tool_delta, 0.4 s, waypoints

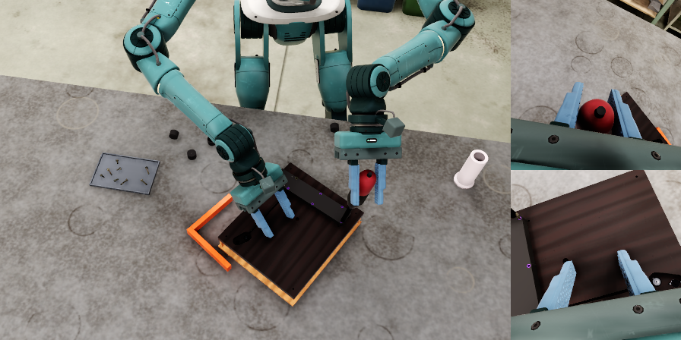R 54 1004 511, 44 78 -44, -71 0 -70, 56. L 207 822 468, 2 65 -76, -100 -6 -8, 34. Base. Camera 1830, 0 84 54, 100 0 0

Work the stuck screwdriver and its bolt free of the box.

R487501513500496500501 L498498501500500500477
